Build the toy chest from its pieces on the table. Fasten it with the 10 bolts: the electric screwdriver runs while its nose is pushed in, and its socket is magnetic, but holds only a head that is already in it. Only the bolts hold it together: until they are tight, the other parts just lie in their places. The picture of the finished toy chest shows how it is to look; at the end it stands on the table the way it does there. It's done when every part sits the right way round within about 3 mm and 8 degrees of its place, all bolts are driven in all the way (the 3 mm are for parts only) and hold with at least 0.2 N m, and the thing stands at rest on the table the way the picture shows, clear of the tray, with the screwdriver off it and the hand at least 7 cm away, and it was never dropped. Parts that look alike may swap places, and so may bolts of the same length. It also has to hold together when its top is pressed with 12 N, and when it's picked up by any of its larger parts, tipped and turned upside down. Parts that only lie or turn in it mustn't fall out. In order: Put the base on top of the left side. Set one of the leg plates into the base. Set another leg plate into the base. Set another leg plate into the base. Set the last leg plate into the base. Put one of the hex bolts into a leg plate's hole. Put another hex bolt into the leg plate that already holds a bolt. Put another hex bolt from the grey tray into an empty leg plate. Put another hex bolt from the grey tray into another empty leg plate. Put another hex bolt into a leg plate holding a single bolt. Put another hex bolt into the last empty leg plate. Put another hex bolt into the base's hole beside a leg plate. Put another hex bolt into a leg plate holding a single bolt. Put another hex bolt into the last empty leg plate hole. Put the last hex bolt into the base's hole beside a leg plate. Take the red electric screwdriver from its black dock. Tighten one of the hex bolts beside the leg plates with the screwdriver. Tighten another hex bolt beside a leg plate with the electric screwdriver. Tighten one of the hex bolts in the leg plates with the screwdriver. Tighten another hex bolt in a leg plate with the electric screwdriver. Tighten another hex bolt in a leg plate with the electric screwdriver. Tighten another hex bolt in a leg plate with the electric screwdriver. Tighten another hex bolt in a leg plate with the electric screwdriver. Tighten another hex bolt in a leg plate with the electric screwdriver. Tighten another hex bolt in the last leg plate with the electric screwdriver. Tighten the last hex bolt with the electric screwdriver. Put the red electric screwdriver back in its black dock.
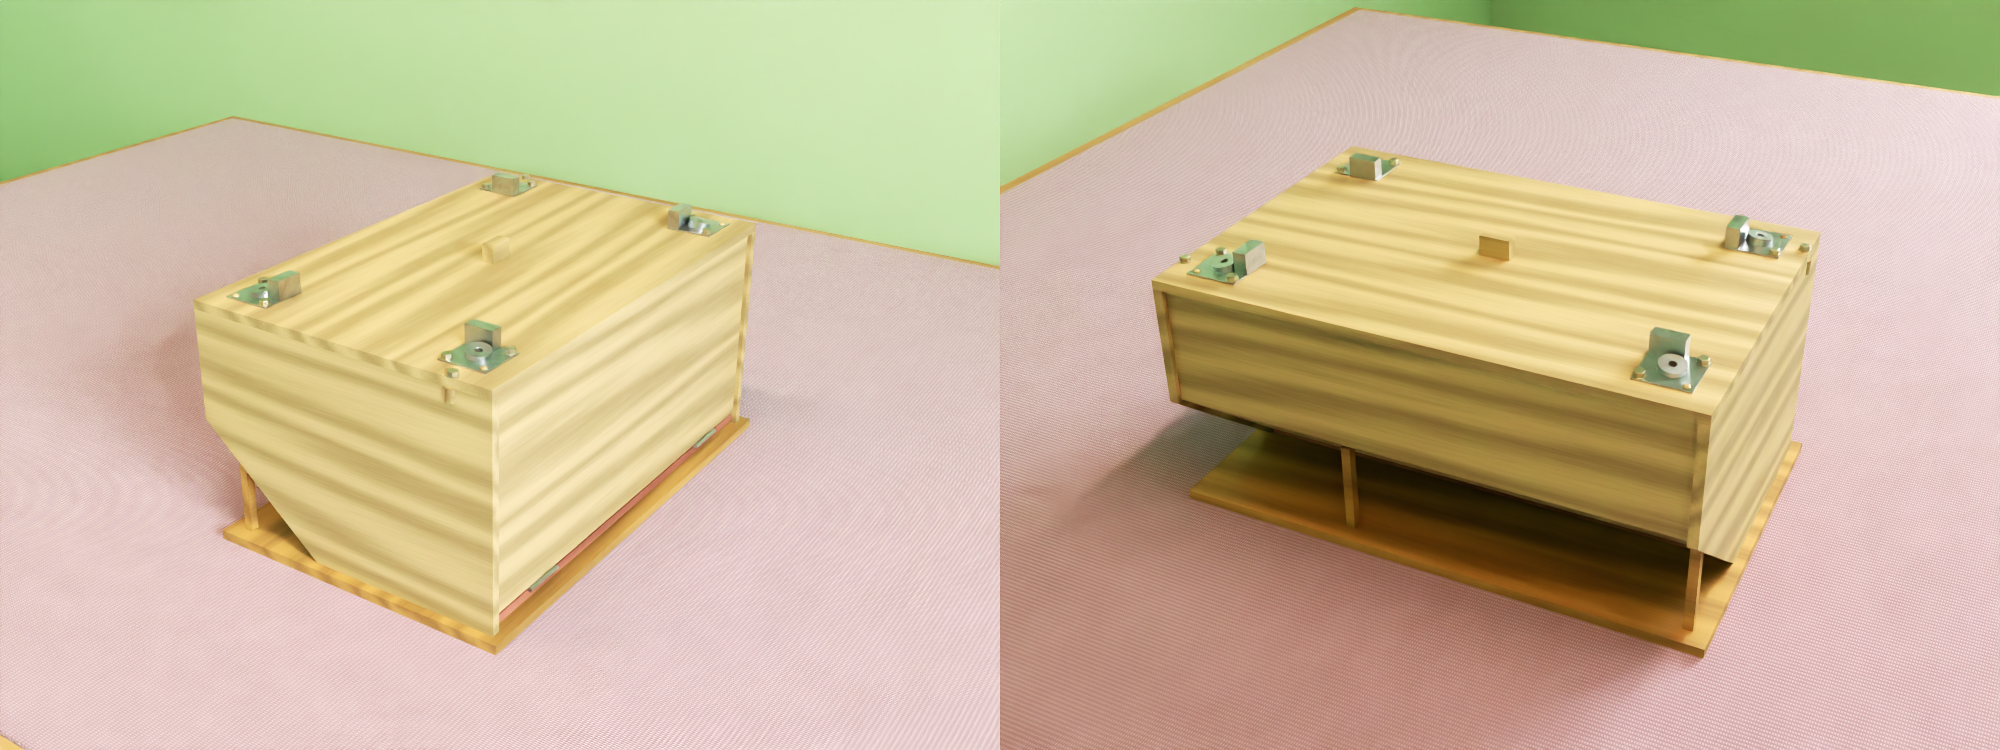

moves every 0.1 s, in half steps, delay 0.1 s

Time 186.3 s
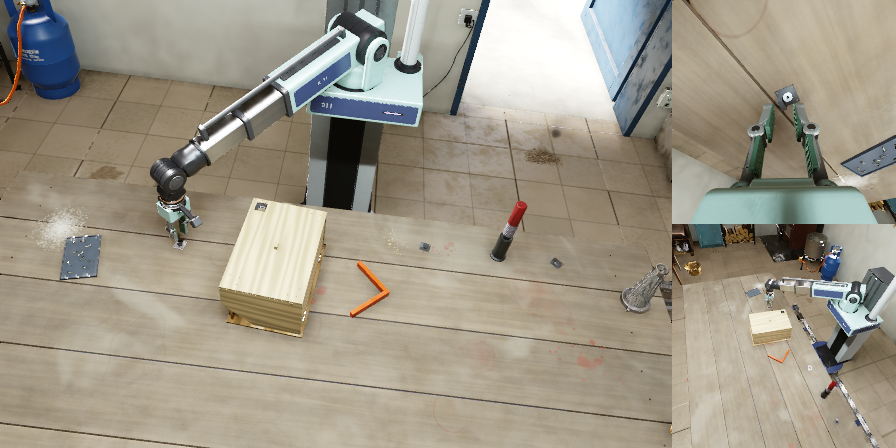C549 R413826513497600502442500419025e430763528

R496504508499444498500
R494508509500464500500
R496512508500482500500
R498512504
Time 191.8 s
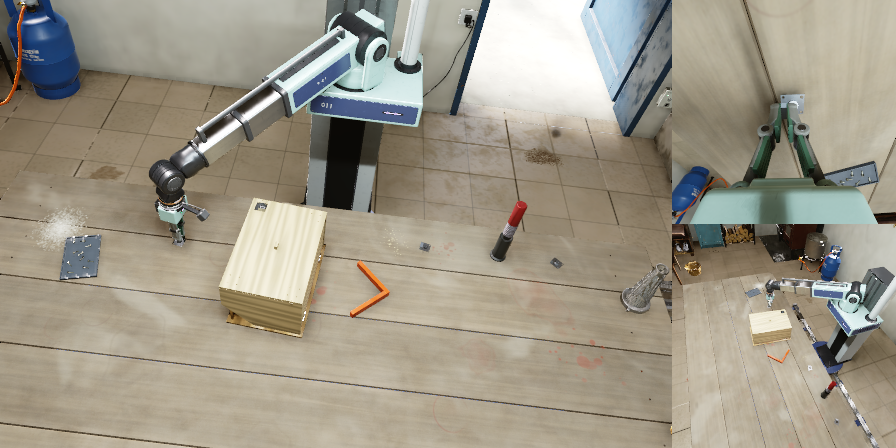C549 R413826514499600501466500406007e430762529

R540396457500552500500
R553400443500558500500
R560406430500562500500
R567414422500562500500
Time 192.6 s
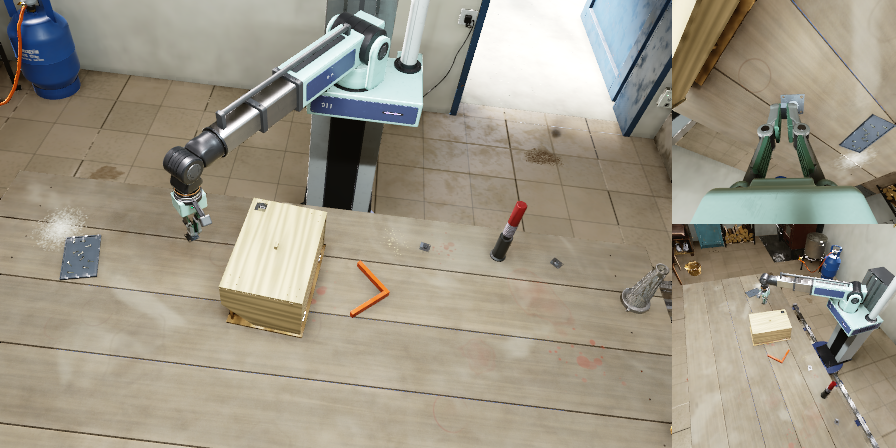C549 R432798492499600502417501445007e444739513

R583446413500562500500
R582456409500562500500
R582462405500562500500
R582470405499562498500
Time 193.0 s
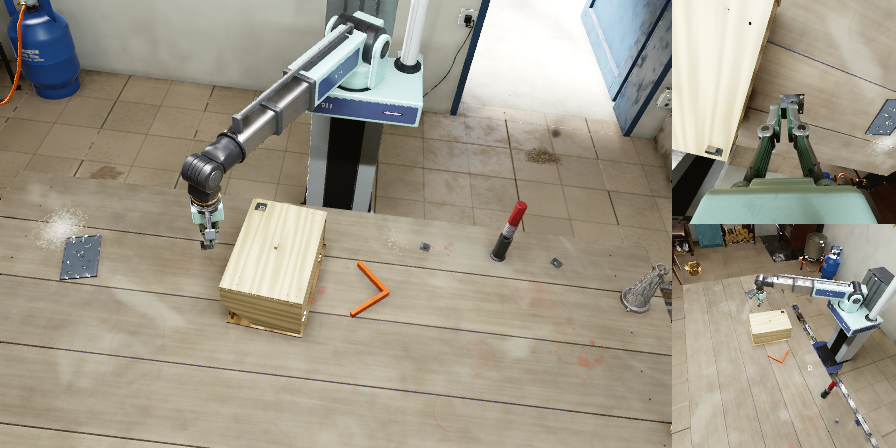C549 R448788475499600502402500482007e459730496

R583478406499562498500
R579492414499556498500
R568512430502542499500
R548528451500526500500
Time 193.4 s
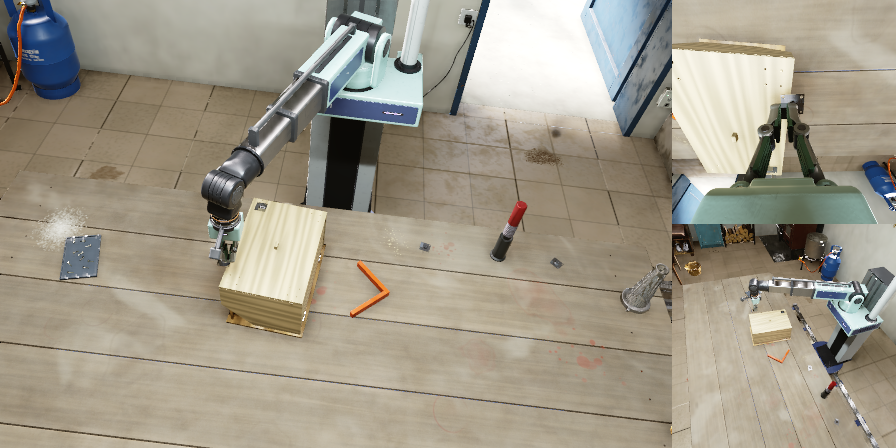C549 R460786461500600502401500512007e467728486

R527536473
R512532489
R502526496
R499518498
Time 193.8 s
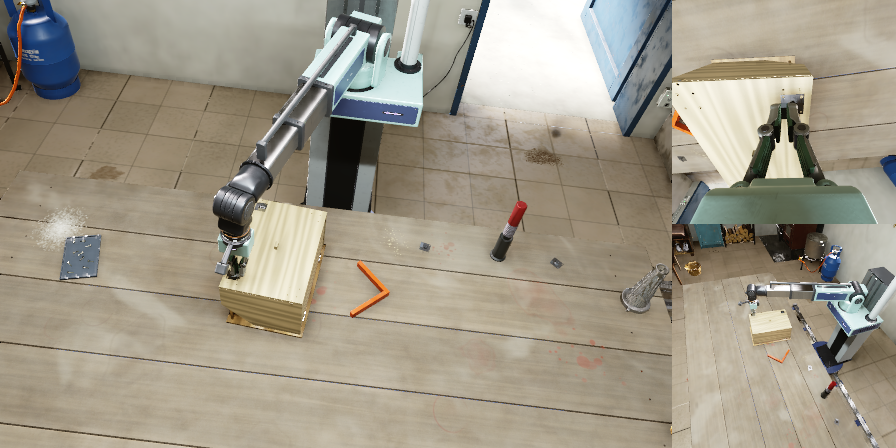C549 R464791456500600502402500520007e472732479

R499510498
R500506500
hold
hold
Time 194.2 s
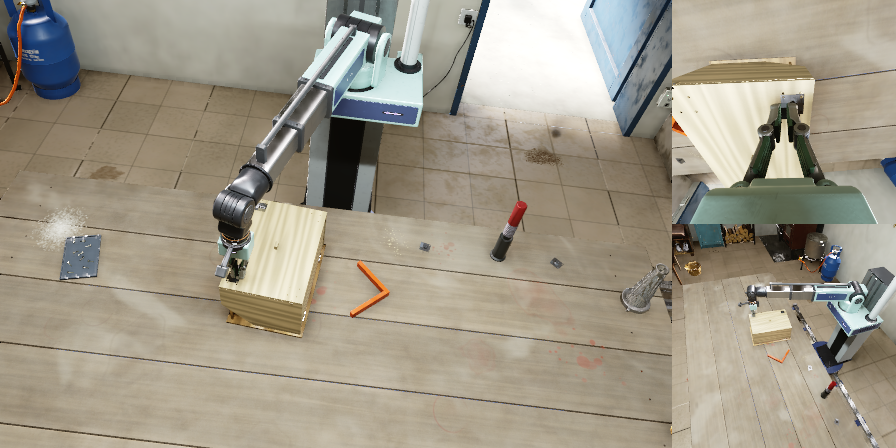C549 R464793456500600502402500520007e472734479

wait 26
R499502498
R499504496
R499506496
R500506497
R500506500
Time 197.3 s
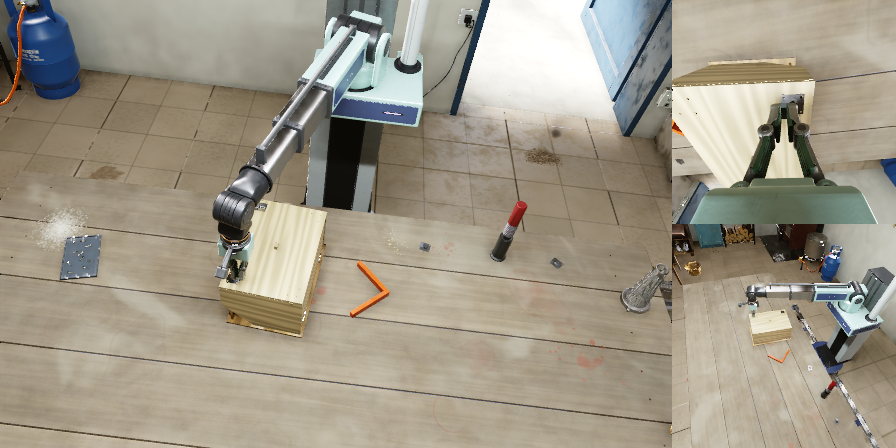C549 R464794455500600502402500520007e472735479

R500506500
R500506500
R500506500
hold
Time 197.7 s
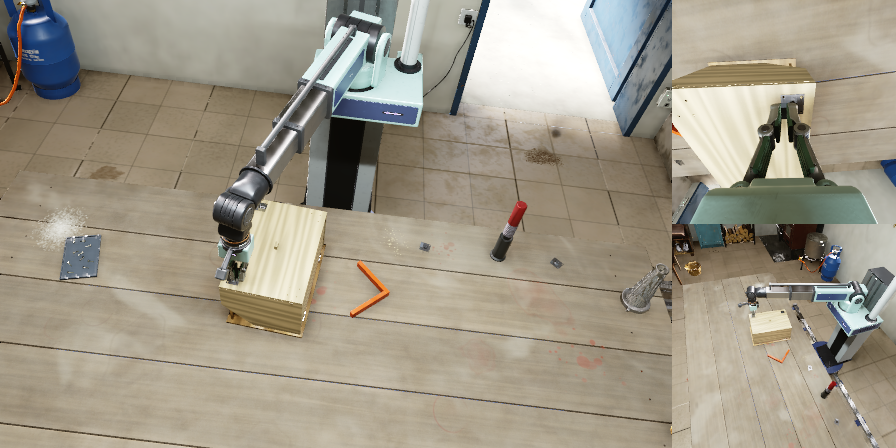C549 R464795455500600502402500520007e472736479

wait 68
R500502500502500499515
hold
hold
hold
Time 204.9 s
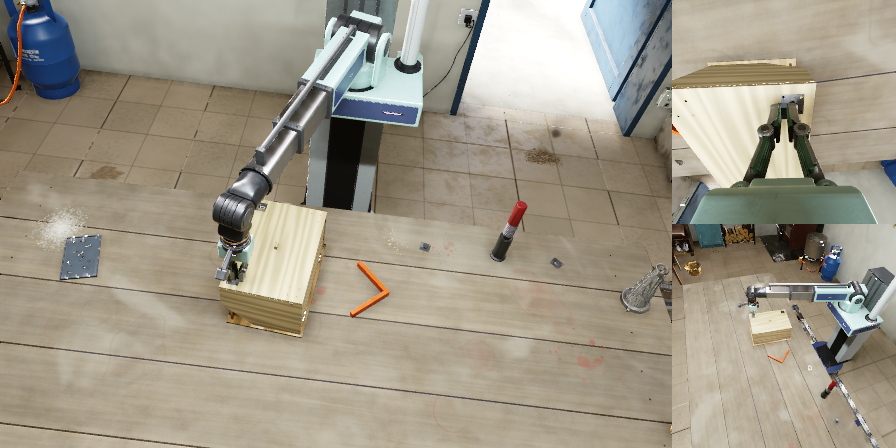C549 R464795455501600502402500520013e472736479

hold
R503488500
R504468502
R528456515
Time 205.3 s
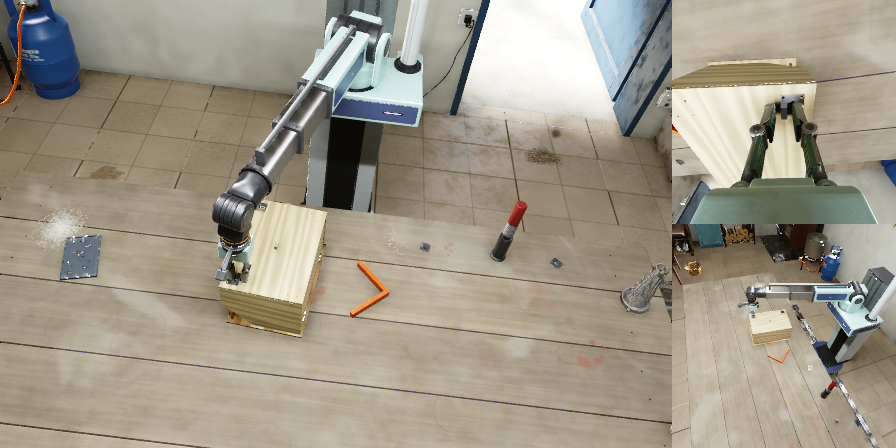C549 R464795455501600503402500520022e472736478

R559456531
R592468550500502500504
R610480561
R615490565500504500500
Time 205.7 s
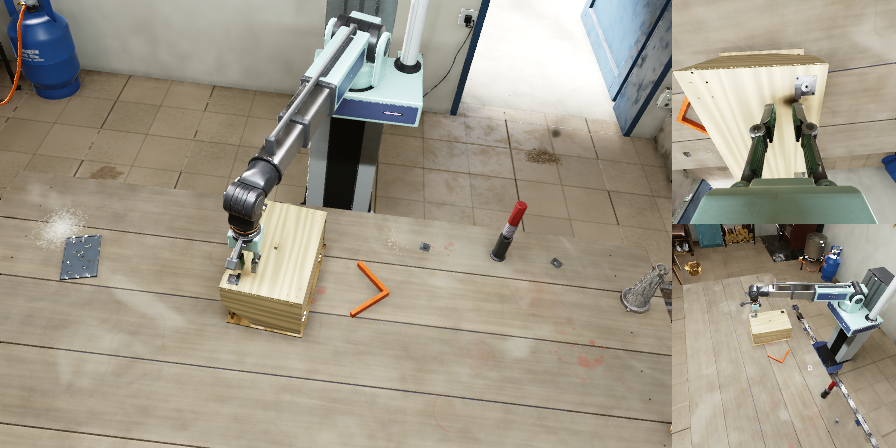C549 R472788459501600502402500520022e479730483

R617496564500504500497
R617500561
R617504561499504498500
R620506562
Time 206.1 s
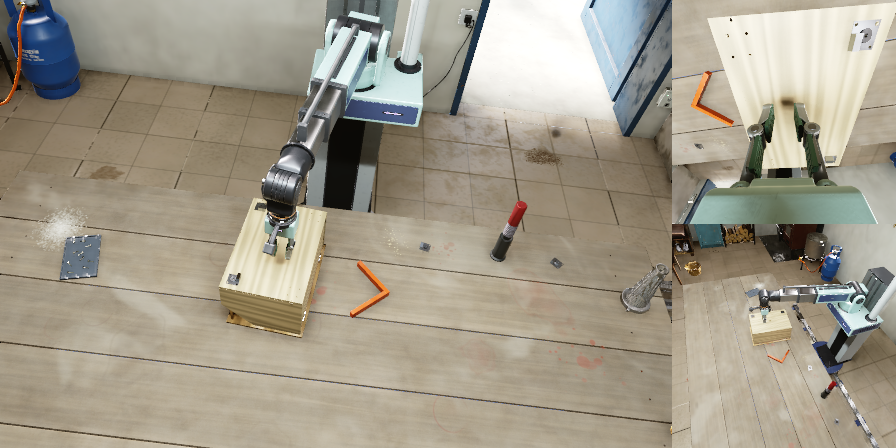C549 R492787469500600502403500522023e497729494

R623508562
R623510562502502499500
R621512563502504499500
R620514564
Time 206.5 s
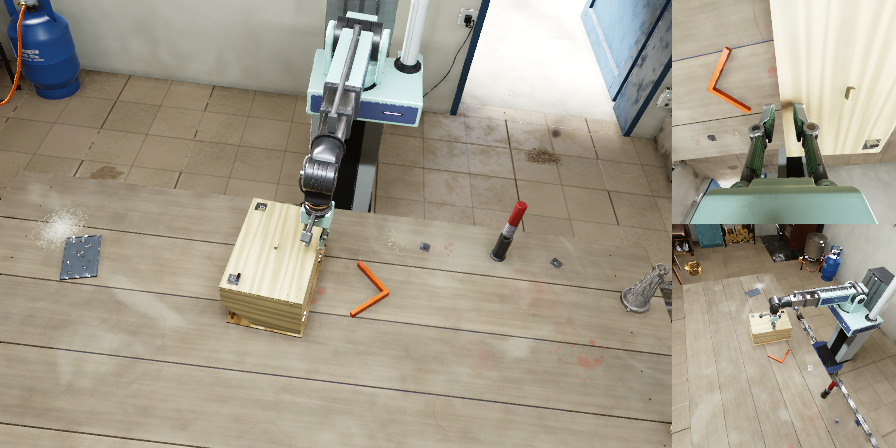C549 R513788480501600502403500524024e515730505

R617516564500504500500
R616518562
R616522562
R617526561500502497500
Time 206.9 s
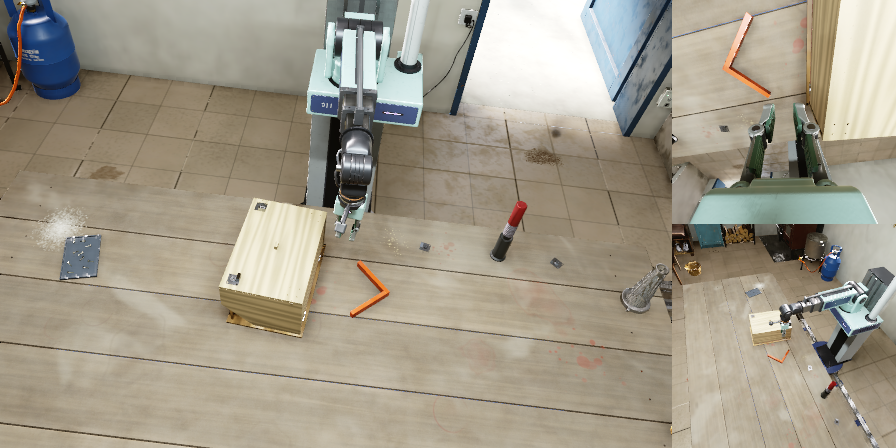C549 R533790490500600502403500526024e532732516

R618528558500504497500
R617532557
R616536555502504499500
R614542556
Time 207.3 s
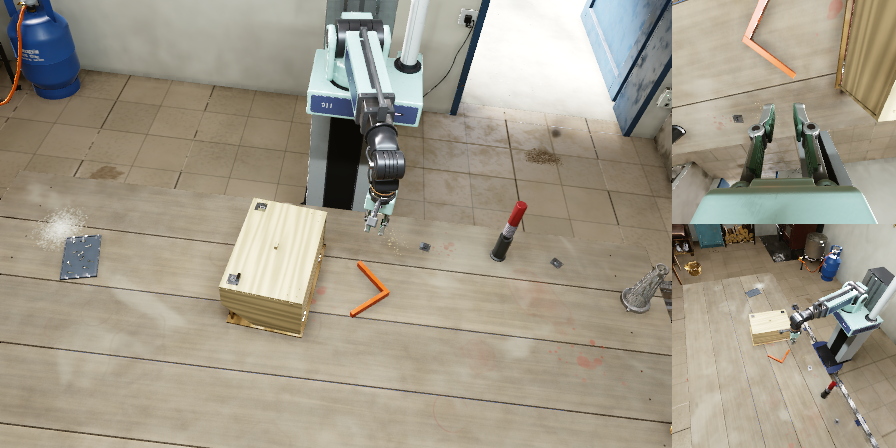C549 R555796501501600502404500528024e552737527

R612548557499504498500
R610554557
R606560555499504498500
R599570552
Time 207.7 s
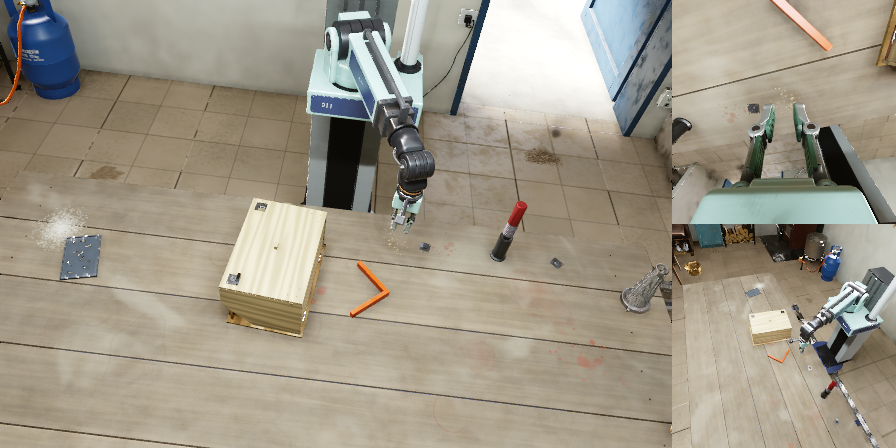C549 R572803509500600501404500530024e563742534

R589580549502504499500
R572584542
R551584530
R530572518
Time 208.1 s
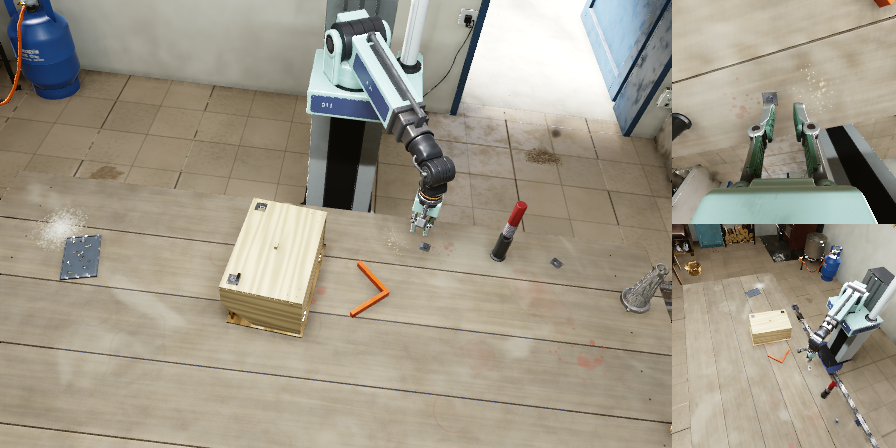C549 R589817518500600501405500532024e577755541

R514556510
R506538505
R501526502
R501518502
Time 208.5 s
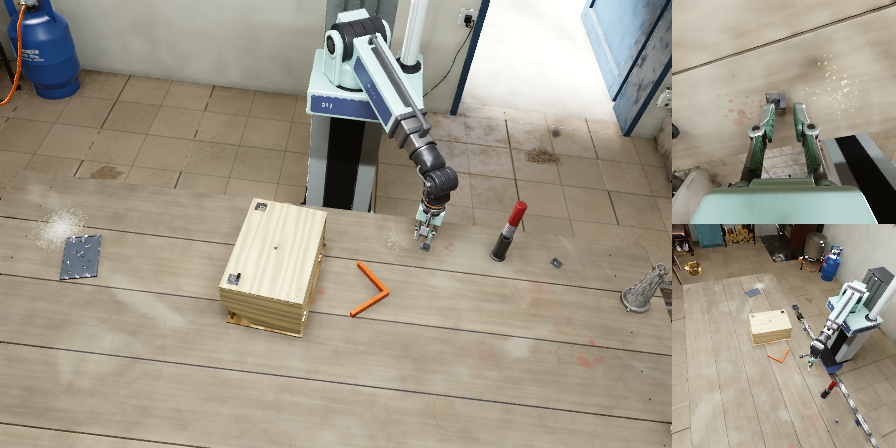C549 R592826520501600502405500532024e579761542

R502512499
hold
hold
hold
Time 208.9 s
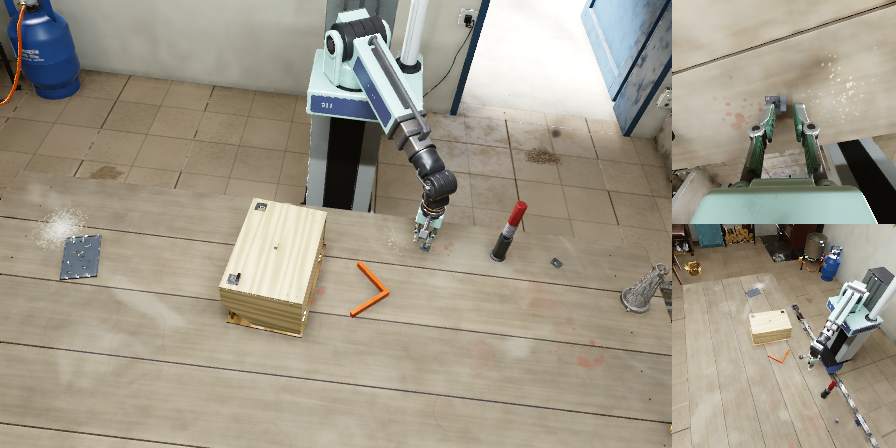C549 R592829520501600502405500532024e579763542

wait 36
R500502500
R500508500
R500516500
R501520502
R501522502
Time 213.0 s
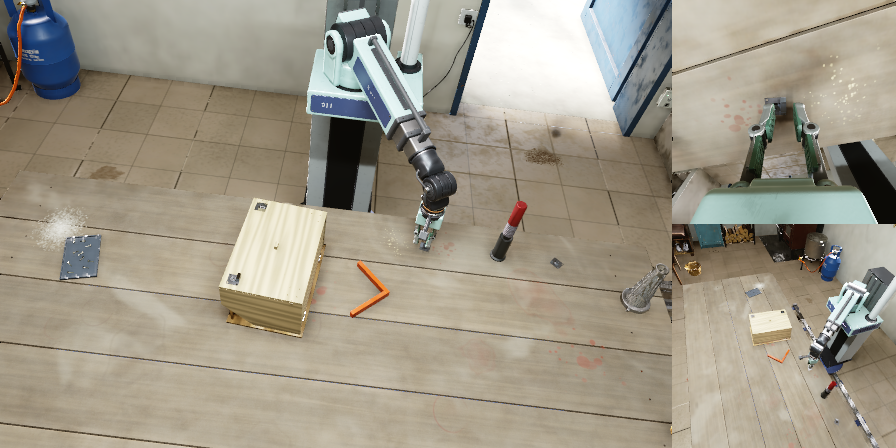C549 R592831520501600502405500532024e579764541

R500518500
R502512499
hold
R500502500
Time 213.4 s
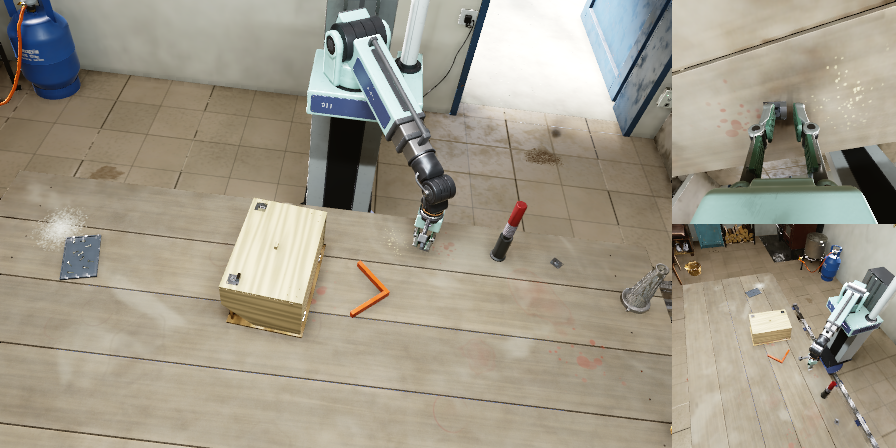C549 R592833520501600502405500532024e579767541

R500502500500500500476
hold
hold
hold
hold
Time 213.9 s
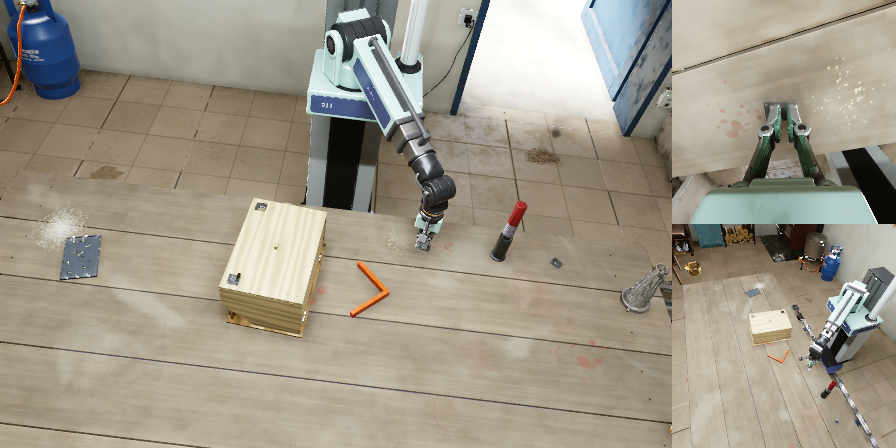C549 R592834520501600502405500532007e579767541

hold
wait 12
R500496500
R497478500
R493454497
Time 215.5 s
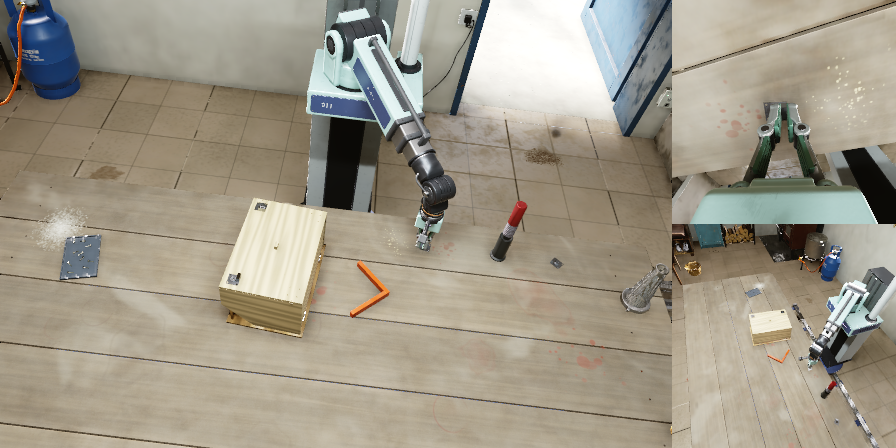C549 R592833520501600502405500532007e579766541

R481428487
R463410472500498500500
R440406457500496500500
R420408447500494500500
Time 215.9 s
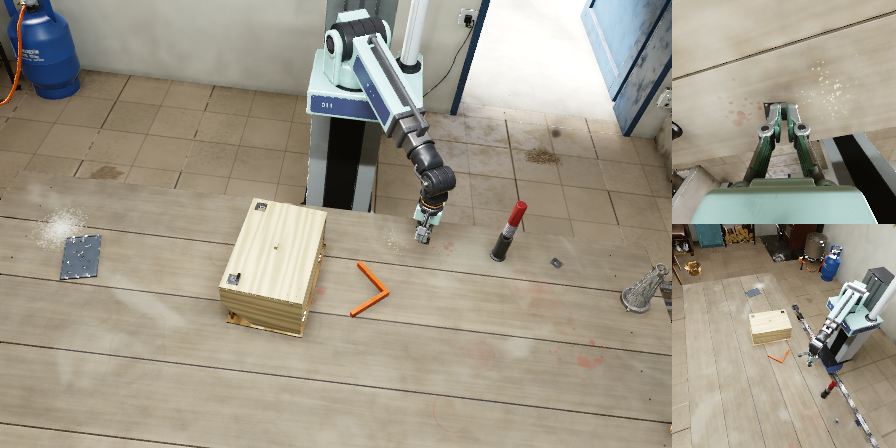C549 R589821517501600502405501531007e577758540

R405416443
R393420444500494503500
R387428448
R383434453500494503500
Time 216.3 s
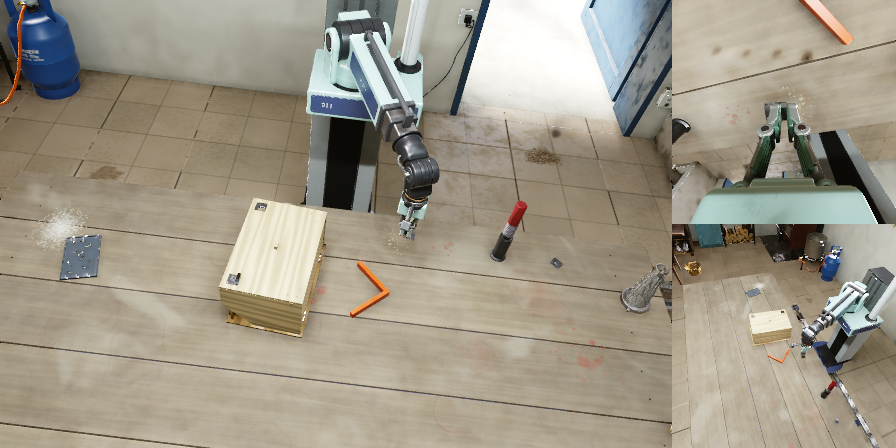C549 R573807508501600502404501528007e565746533

R379442461
R375448469500494500500
R371452481
R368454491500494500500
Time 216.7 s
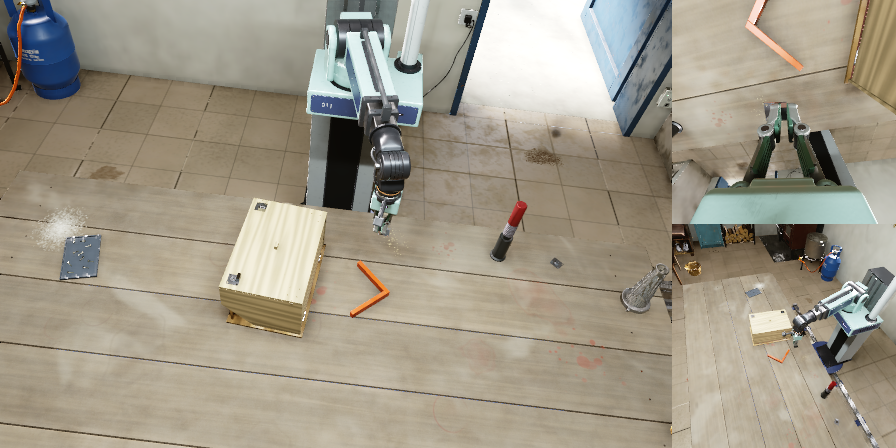C549 R549796502502600502403501525007e544736527

R367458499
R367462509500494503500
R365468518
R367476527500494503500
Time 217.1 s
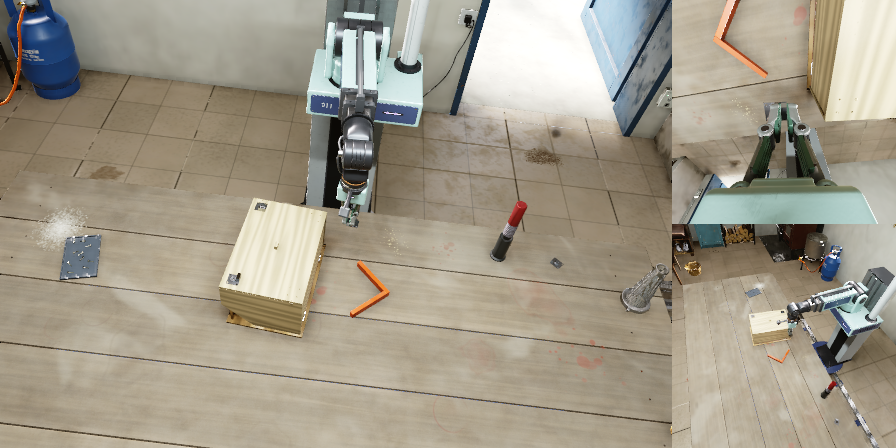C549 R530790502502600502403501523007e531732528

R379490530
R398502529
R432516522501498502500
R460526514
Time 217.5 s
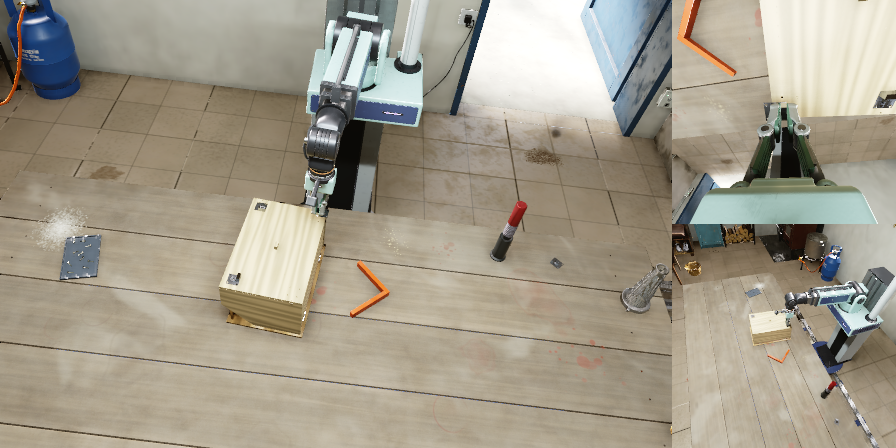C549 R509788508501600502402501520007e512730533

R485528506
R496524501
R500516500
R500510500
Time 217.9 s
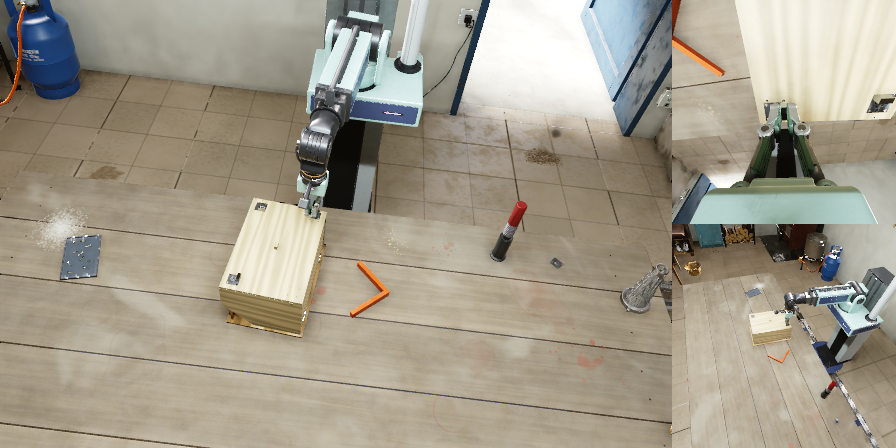C549 R507792509501600503402500520007e511733533

hold
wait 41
R500502500
R500506500
R502508499
